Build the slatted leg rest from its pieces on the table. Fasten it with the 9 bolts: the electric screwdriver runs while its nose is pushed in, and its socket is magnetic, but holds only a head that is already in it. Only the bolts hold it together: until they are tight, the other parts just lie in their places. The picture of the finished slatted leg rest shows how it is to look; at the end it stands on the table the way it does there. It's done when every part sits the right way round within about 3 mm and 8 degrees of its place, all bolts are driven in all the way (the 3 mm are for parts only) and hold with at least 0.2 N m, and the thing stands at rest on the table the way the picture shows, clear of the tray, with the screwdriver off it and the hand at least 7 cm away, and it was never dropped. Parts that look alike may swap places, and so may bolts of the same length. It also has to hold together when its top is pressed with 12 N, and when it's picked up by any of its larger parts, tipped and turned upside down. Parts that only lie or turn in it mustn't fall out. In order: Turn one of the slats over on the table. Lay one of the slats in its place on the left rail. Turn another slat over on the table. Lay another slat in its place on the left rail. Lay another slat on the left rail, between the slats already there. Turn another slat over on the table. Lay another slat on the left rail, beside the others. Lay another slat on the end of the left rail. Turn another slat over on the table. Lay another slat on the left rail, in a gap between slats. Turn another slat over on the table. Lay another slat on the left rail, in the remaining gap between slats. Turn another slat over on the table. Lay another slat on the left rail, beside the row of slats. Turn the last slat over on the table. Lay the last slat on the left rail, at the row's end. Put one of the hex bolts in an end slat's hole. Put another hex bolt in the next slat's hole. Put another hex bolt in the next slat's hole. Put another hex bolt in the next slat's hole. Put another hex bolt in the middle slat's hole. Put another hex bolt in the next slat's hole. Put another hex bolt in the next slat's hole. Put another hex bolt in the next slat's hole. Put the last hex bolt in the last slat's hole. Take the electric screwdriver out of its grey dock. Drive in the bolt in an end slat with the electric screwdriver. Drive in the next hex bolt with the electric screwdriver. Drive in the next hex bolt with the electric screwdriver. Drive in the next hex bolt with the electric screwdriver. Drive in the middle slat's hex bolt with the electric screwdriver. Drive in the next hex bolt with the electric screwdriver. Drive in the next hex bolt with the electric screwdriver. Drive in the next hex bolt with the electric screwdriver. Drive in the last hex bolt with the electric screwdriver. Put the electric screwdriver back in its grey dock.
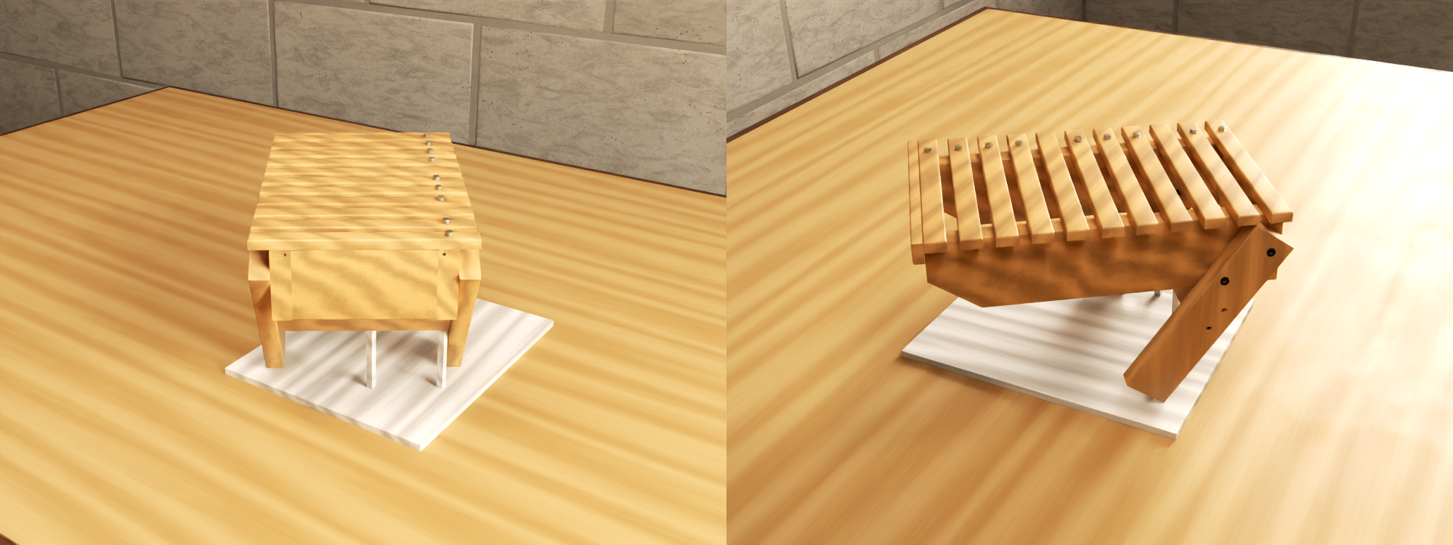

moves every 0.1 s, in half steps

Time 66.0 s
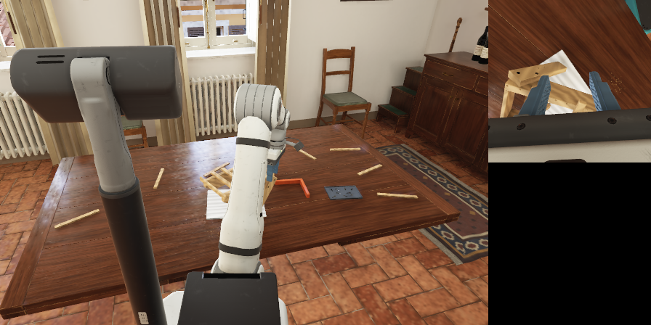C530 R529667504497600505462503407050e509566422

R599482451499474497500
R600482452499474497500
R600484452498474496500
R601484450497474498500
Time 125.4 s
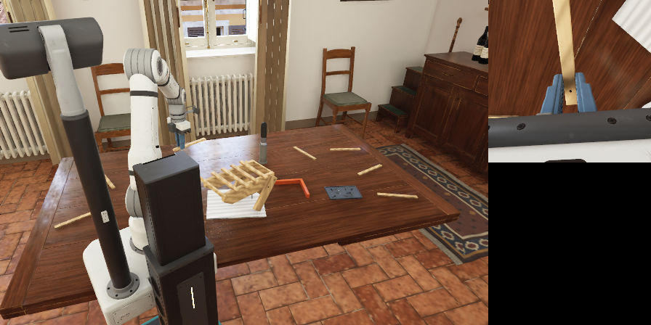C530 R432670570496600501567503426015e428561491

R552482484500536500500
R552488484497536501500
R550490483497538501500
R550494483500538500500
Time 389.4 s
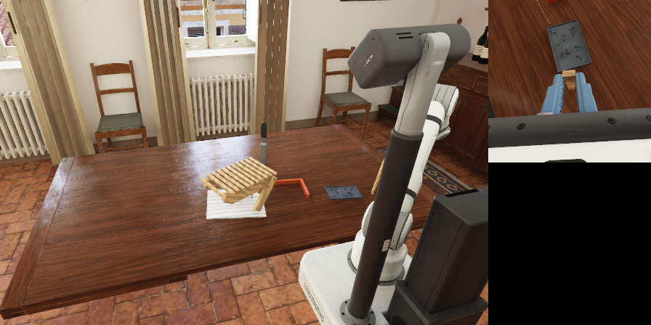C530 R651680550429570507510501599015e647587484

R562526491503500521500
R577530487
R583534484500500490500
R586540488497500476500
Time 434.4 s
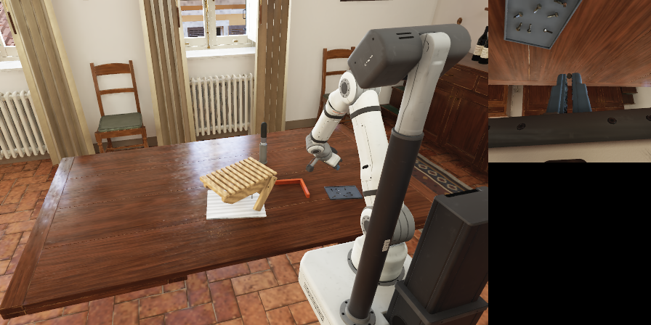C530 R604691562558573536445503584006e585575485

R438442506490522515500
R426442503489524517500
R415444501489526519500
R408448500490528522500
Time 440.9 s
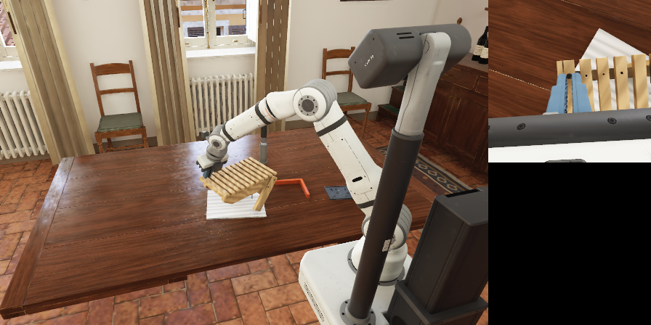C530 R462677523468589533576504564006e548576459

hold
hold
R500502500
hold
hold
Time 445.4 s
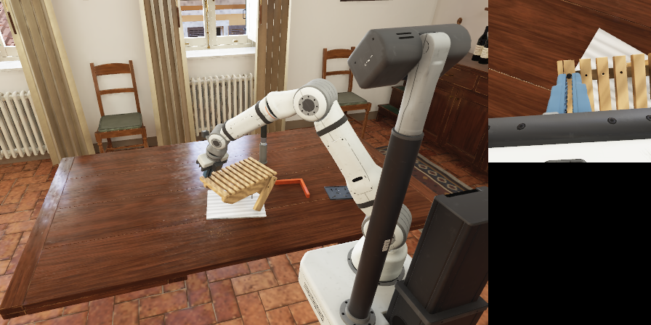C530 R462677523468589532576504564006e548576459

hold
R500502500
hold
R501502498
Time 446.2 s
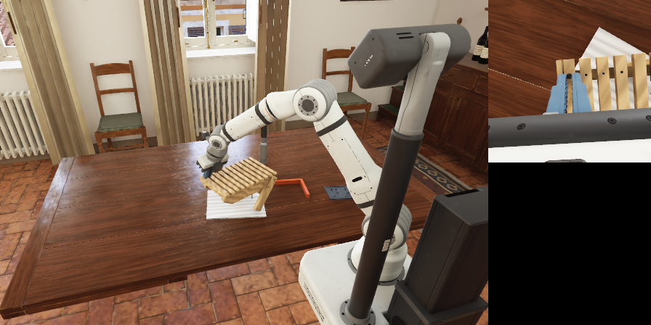C530 R463678523468589532576504564006e548576459

R500502500
R500502500
hold
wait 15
R500502500
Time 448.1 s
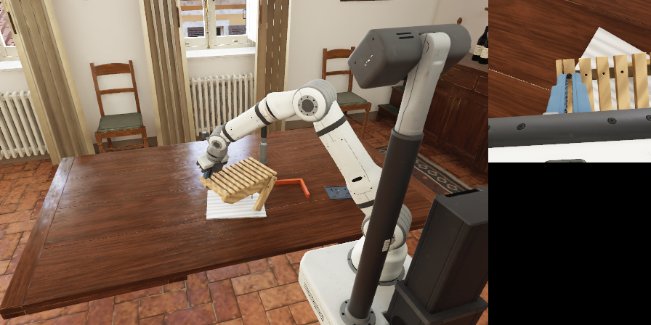C530 R463678523468589532576504564006e548576459

hold
R501502498
R499502497
R498502499
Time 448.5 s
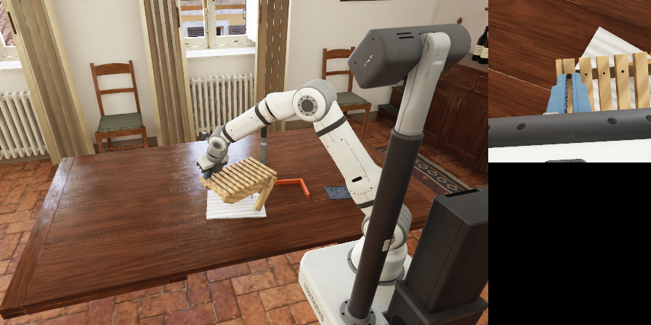C530 R462678522468589532576504564006e547576459

hold
R500502500
hold
hold
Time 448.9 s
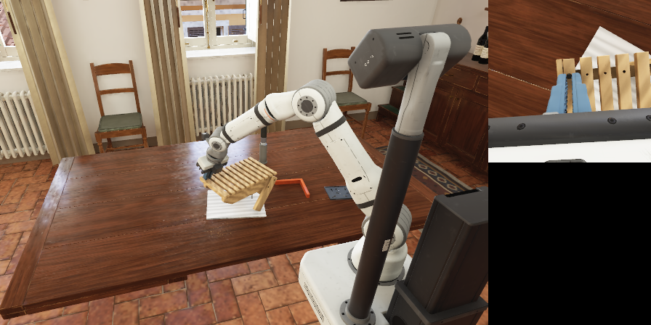C530 R462679522468589532576504564006e547576459

hold
hold
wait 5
R500500500500500500515
R500500500500500500506
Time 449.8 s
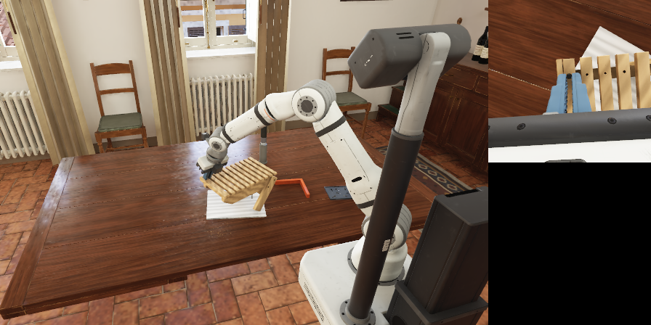C530 R462679522468589532576504564006e547576459

hold
hold
hold
hold
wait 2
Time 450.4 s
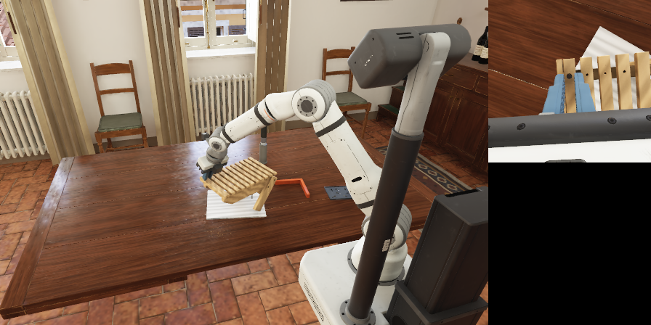C530 R462679522468589532576504564012e547576460

hold
hold
hold
hold
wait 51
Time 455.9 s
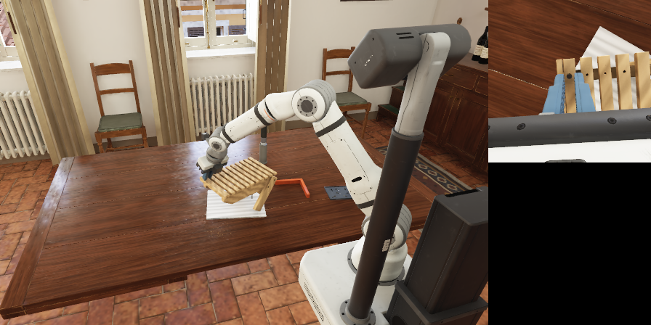C530 R462679522468589532576504564012e547576460

R500492500
R501480498
R513470506497498498503
R536468522492496494503
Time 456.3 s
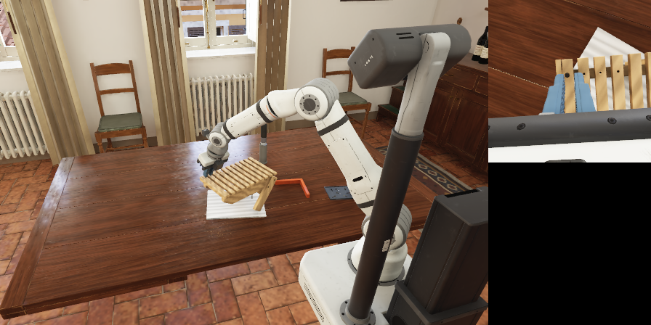C530 R464675523469590531576504565012e549575459

R562476537486492488503
R581486545482488483497
R589494551479486481500
R593498556479486481500
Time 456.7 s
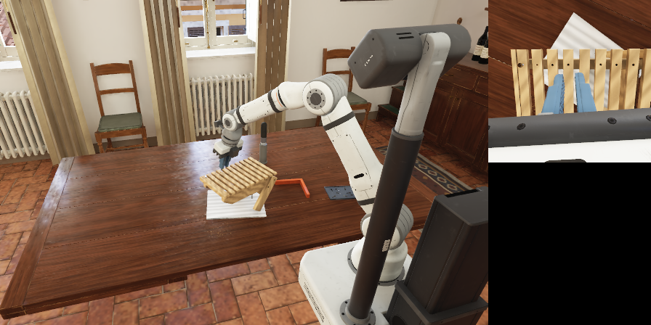C530 R481672533478596516570504571011e555574465

R594498554480486479500
R598496544480486477500
R603496541480486477500
R608498540482486476500
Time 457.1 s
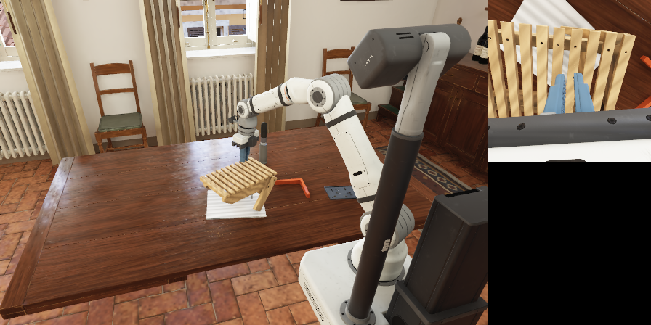C530 R503672543493600500563505577011e560576474

R610498538482486476500
R609494532482486473500
R611492529482484473500
R614496524483484472500
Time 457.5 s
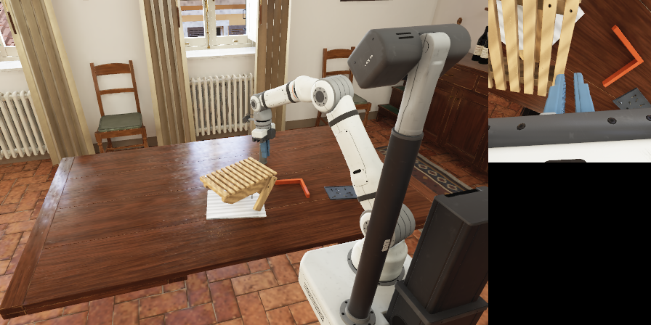C530 R526671549511598487555505584011e565579481

R614502521485486473500
R611510522486486471500
R610516519486484471500
R611522515486484471500
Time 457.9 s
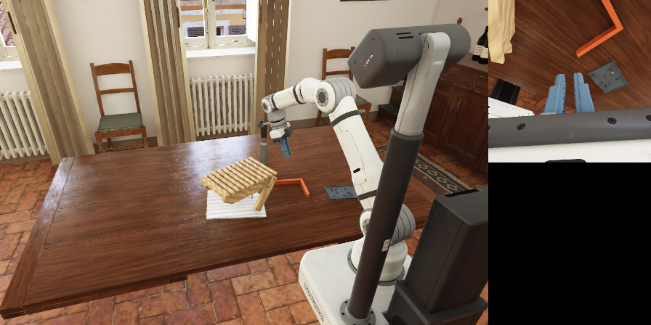C530 R550673553532592479546504589011e569582487

R611528507489484471500
R610538505489484471500
R606548504490486472500
R600556502492486473500
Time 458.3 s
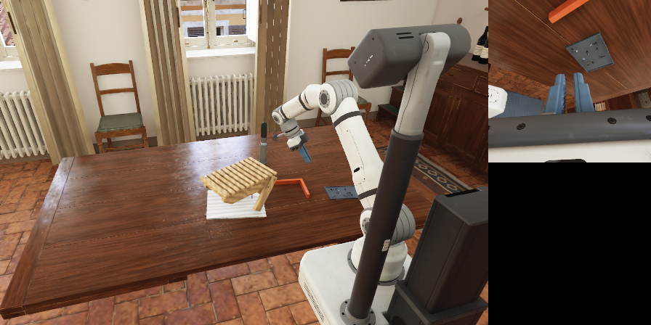C530 R574682554552582476538504593011e572585492

R595564499492486473500
R589568500494486474500
R585574499494488477500
R584574494494488477500
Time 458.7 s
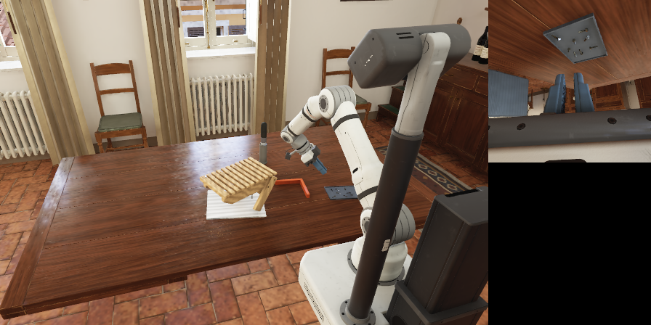C530 R593696554568570477530503595011e574592500

R579572491496488478500
R570568489497488479500
R556562492498490482500
R539556495498492489500
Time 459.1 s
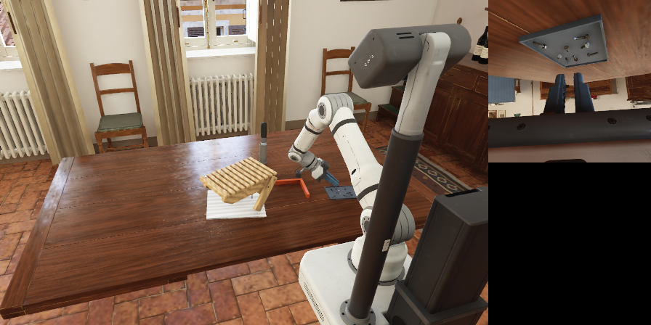C530 R607710552578559480523502597011e576601507

R521544497499496494500
R509530497
R503518499
hold
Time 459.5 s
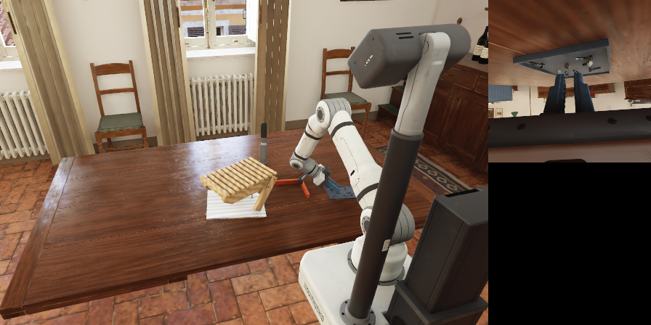C530 R609716552580558481522502598011e576605510

hold
hold
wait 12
R498500499500502500500
R498504499500512500500
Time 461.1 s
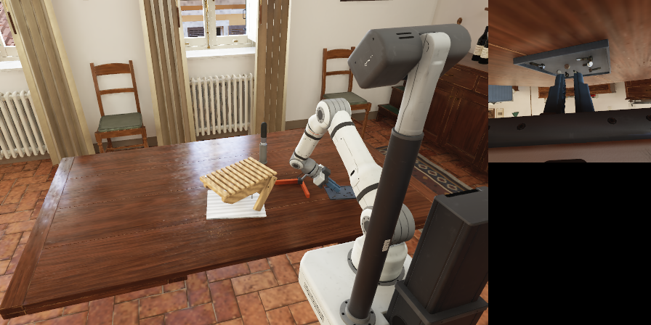C530 R609716552579558480523502597011e576606510

R498508499500518500500
R499510497500514500500
R499510497
R498508499
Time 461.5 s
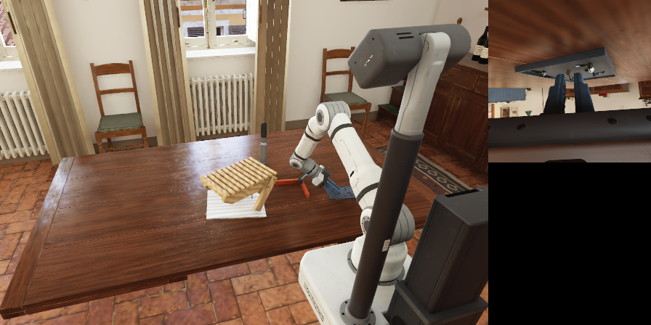C530 R608718552577557473531502595011e577609512

R500506500
R500504500
R500504500
R500504500
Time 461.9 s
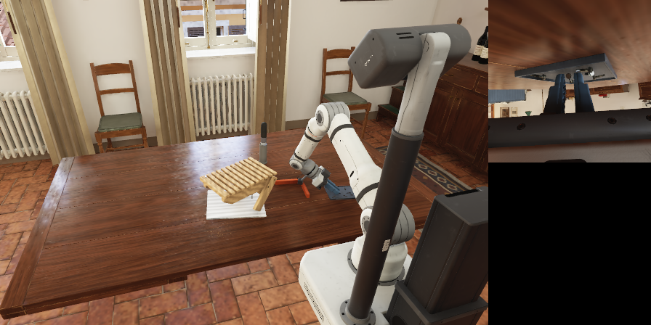C530 R608719552577557473531502595011e577610512

R500504500
R500500500
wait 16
R500500500500500500490
hold
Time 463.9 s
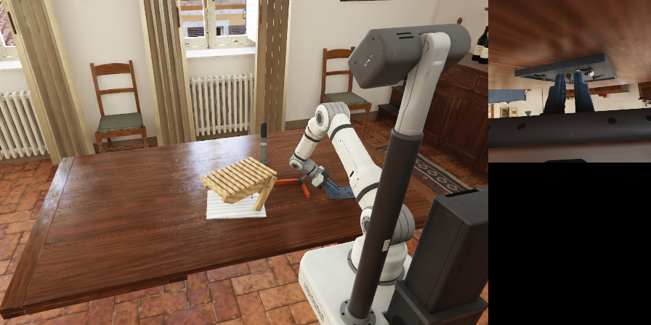C530 R608719552577557473531502595011e577610512

hold
hold
hold
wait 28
R500498500
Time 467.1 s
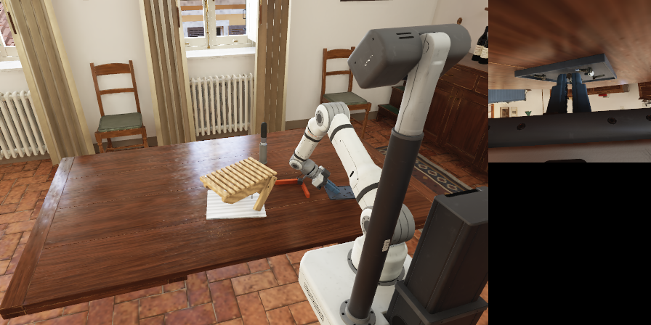C530 R608719552577557473531502595006e577610512

R501490498
R499476497
R488454499501502503500
R472434503502506508500
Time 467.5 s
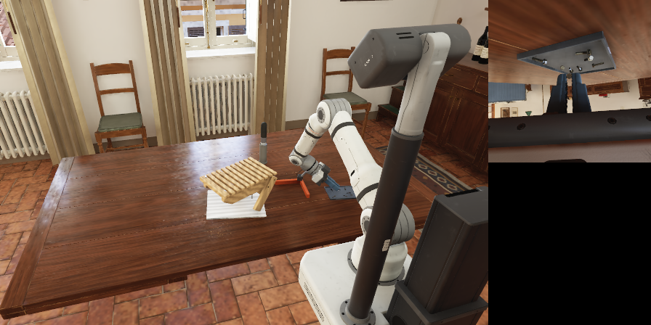C530 R607712552576559473532502595006e577606510

R452424506504508515500
R438424509507510519500
R429422508505512521500
R427420508505512521500
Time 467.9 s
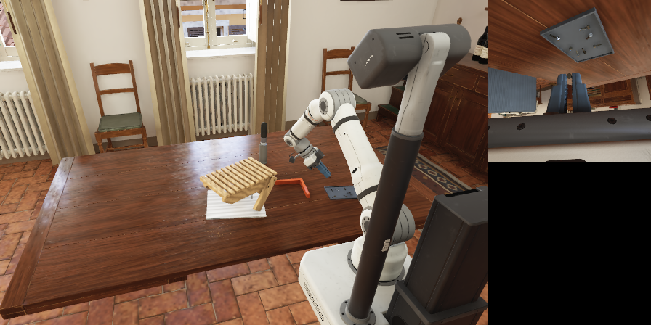C530 R593696553565570470538503592006e576595503

R426416510507512522500
R426416513507512522500
R420424508507512522500
R414434502509514523500
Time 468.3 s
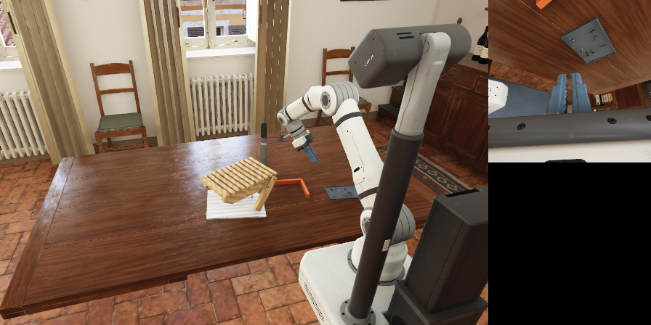C530 R576679555551581470545505589006e575588496

R406446499512514525500
R401454496513514528500
R395464492513516528500
R390474488513516528500
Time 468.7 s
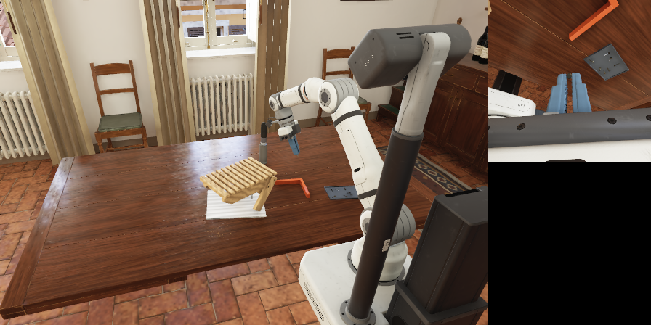C530 R554670554531591473554506584006e572583490

R386482486514516529500
R385488485516516530500
R384494482517516528500
R385500480518514527500
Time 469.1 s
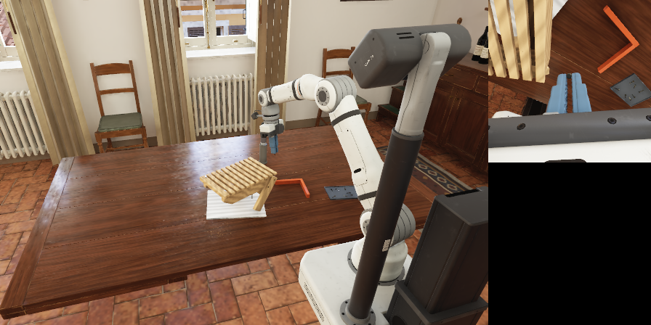C530 R529667551509598482561509579006e568580484

R387502474518514527500
R390502469520516528500
R393504466520516528500
R394508464521514526500
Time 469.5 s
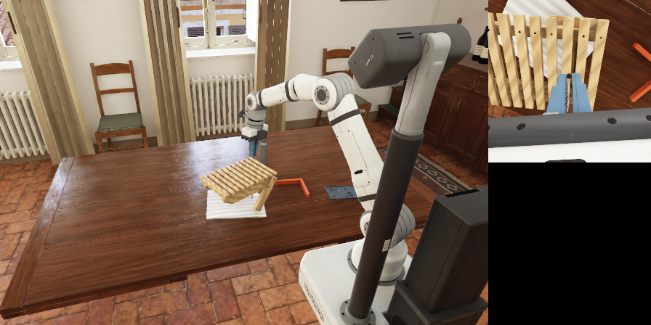C530 R506668544489599496568511573006e564576477

R395508458520512523500
R397504452520514523500
R400504452520514523500
R404506452521512522500
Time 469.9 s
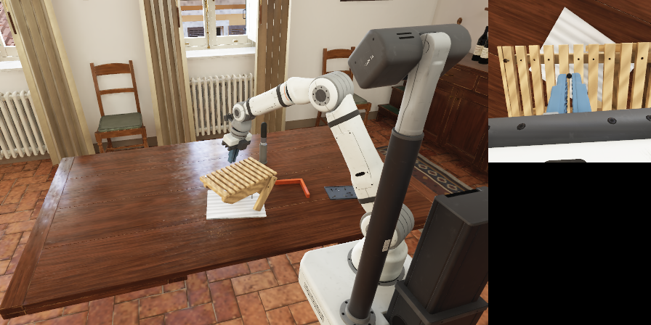C530 R484669535473596512573512568006e560573468

R410508454521512522500
R418506454521512519500
R438516463514508515500
R461528476509504508500
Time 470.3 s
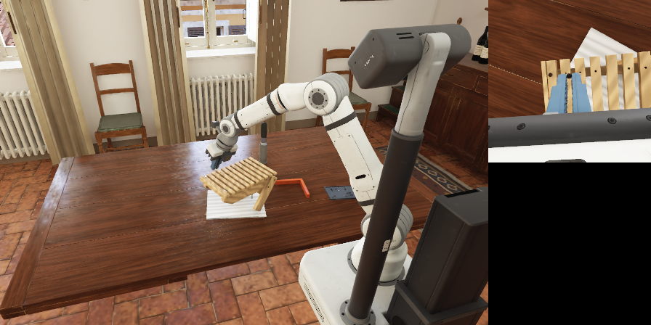C530 R469671526464589526576512564006e555572461

R482532490504502505500
R493526496
R498514499
hold
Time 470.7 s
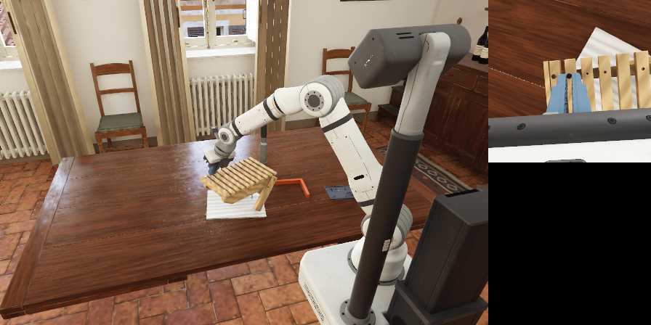C530 R467676526462588527576513564006e552574461

R502500501
hold
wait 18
R500502500
hold
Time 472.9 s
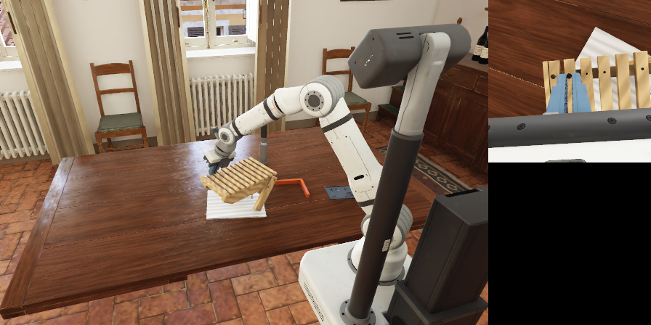C530 R467676526462589527576513564006e552574461

R498502499
R498502499
hold
R500502500
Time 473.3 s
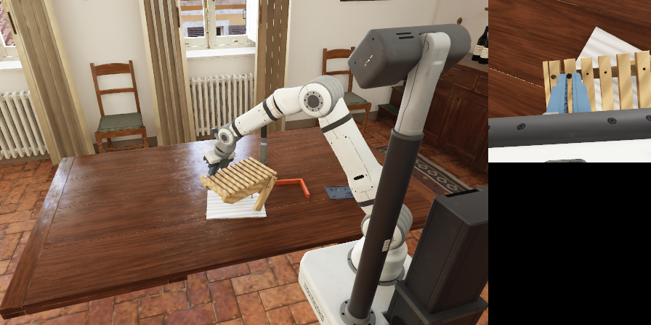C530 R467676526462589527576513564006e552574461

hold
R500502500
hold
R500502500
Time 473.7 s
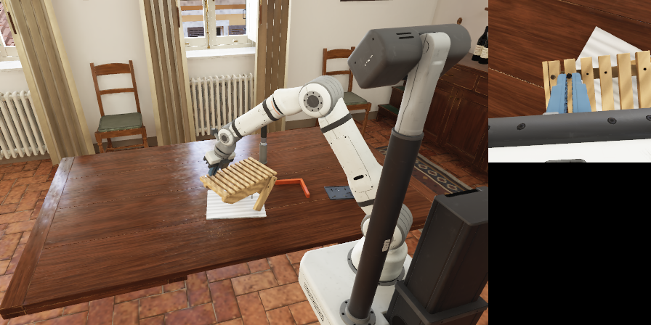C530 R467677526462589527576513564006e552574461

hold
R500502500
hold
R499502502
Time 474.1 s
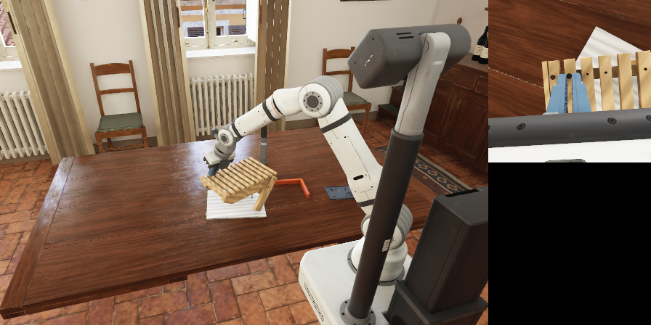C530 R467677526462589527576513564006e552574462

hold
hold
R498500499
R498502499
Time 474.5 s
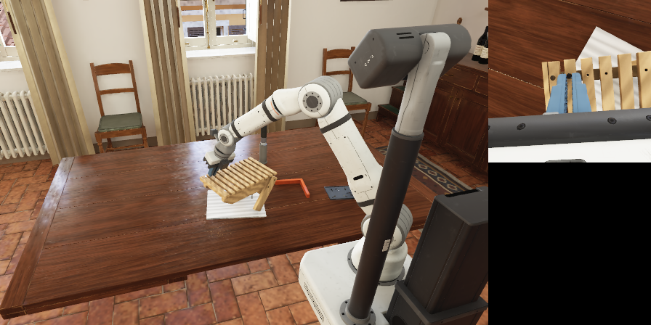C530 R467677526462589527576513564006e552575462

hold
R500502500
hold
R500502500
